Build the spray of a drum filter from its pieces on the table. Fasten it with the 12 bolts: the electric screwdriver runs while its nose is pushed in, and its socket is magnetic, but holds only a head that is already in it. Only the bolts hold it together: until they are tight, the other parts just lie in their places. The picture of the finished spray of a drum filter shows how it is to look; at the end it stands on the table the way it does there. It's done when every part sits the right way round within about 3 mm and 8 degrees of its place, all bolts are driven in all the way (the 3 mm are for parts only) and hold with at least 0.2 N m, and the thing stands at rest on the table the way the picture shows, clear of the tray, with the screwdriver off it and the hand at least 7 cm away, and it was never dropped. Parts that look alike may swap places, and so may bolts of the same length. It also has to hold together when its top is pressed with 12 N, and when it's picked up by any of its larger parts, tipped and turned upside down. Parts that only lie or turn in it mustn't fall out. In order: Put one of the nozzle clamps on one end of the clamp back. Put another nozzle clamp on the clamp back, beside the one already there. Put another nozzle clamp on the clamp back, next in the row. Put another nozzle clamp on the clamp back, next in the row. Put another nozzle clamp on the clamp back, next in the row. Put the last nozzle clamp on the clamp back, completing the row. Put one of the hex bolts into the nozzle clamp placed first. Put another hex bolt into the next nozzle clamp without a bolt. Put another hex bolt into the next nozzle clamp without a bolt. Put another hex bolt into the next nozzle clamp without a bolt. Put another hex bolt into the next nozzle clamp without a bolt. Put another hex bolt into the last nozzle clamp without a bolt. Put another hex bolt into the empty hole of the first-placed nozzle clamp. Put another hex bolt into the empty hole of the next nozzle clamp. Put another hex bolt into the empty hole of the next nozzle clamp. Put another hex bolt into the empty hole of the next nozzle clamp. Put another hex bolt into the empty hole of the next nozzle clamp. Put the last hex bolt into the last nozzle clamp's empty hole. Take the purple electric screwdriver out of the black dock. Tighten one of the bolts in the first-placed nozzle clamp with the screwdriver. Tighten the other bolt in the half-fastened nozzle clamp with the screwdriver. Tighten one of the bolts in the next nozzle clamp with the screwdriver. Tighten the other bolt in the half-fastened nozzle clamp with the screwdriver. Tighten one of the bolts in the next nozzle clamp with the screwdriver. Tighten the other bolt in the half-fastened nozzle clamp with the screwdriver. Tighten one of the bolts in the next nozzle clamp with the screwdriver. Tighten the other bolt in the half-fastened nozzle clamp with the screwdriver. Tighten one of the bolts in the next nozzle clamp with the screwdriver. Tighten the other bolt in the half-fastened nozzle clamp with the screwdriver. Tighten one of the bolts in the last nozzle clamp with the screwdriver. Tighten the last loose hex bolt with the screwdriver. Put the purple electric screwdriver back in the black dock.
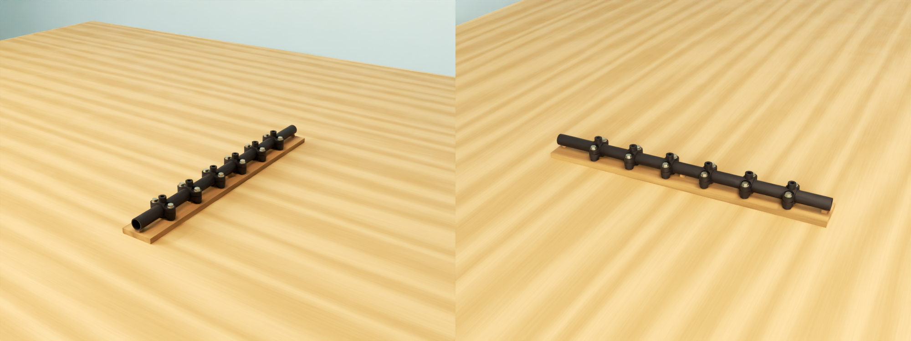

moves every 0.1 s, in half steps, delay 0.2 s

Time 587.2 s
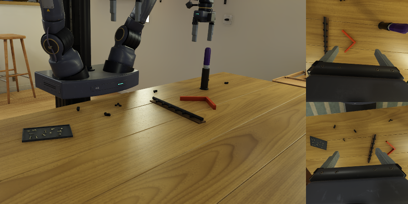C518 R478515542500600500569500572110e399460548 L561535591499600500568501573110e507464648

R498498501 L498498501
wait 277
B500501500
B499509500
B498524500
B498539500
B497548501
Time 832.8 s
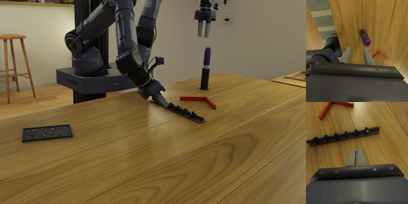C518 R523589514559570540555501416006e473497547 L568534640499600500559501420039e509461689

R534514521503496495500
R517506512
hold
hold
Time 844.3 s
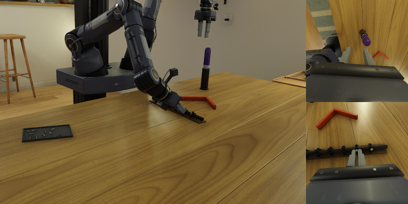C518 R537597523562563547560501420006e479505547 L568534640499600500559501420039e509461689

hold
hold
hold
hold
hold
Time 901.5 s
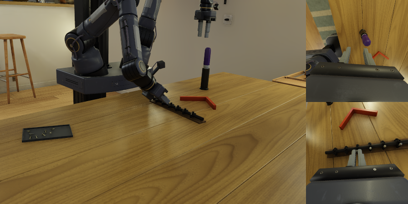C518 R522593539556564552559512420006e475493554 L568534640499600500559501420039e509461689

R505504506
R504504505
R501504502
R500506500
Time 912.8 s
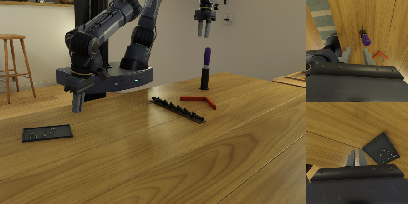C518 R439589483480597511465503406011e477507544 L568534640499600500559500420039e509460689

R427506453510522525500e458572434
R425510449510520523500
R429514454508516517500
R438518462506512511500
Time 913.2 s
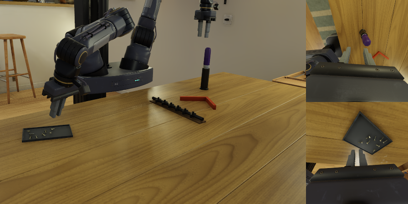C518 R423590472464591523449501414011e467522529 L568534640499600500560501420039e509461689

R458518475502506506500
R475514484
R489504493
R494500499
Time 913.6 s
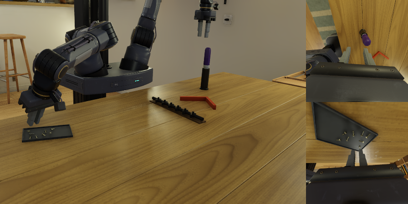C518 R411594465460587530442501418011e457529521 L568534640499600500559501420039e509461689

hold
hold
hold
hold
hold
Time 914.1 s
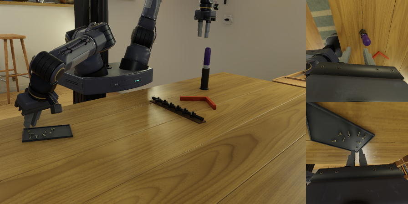C518 R410594464460587529442500418011e456529521 L568534640499600500559501420039e509461689

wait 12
R495500504500502500500
R492504506500504500500
R491508507500504500500
R492510509500504500500
R492510509500504500500
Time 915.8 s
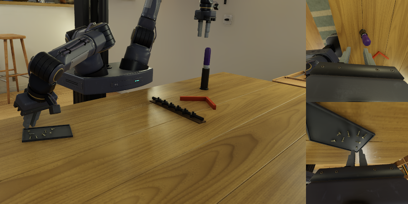C518 R409596465460587530441500419011e456529521 L568534640499600500559501420039e509461689

R494510505
R497506502
R498504504
R499500506498492501500
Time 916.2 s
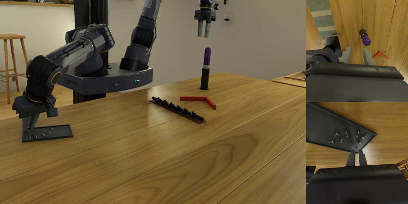C518 R408598466461587531439501421011e456530520 L568534640499600500559501420039e509461689

R501498504500486500500
R502498503500482500500
R502500503500484500500e521502511
R504502502500498500500
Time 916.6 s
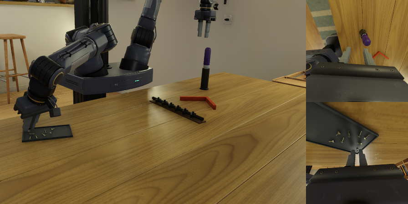C518 R408598466458587527447500415011e459529522 L568534640499600500559501420039e509461689

R502504499500510500500
R499504498500510500500
R500504500
hold
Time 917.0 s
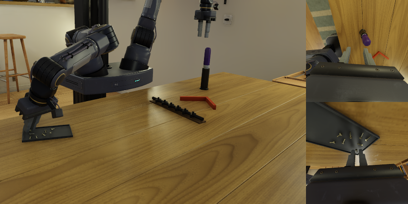C518 R408599466458586528445500417011e459531522 L568534640499600500559501420039e509461689

hold
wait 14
R498496501
R498496501500498500500
R500496503500490500500
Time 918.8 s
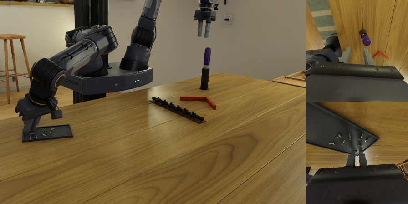C518 R409599466458587528445500417011e459531522 L568534640499600500559501420039e509461689

R500498503500482500500
R500498503500480500500
R500500503500484500500
hold
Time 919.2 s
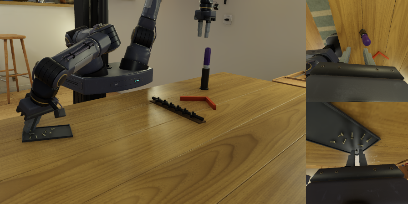C518 R408599466456586524454500411011e462530524 L568534640499600500559501420039e509461689

R498502501
R498502501
hold
hold
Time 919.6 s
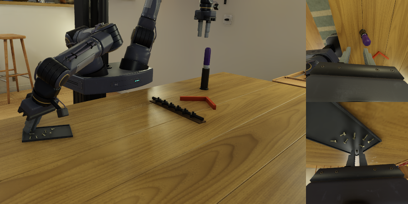C518 R408600466455586522457500410011e463529524 L568534640499600500559501420039e509461689

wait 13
R498500501499500498489
hold
hold
hold
hold
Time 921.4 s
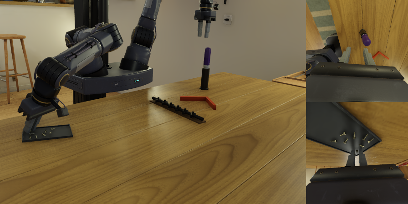C518 R408600466455587521457500410009e463529524 L568534640499600500559501420039e509461689

R500500503
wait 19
R498498501
R498492501
R500484503
R505474506
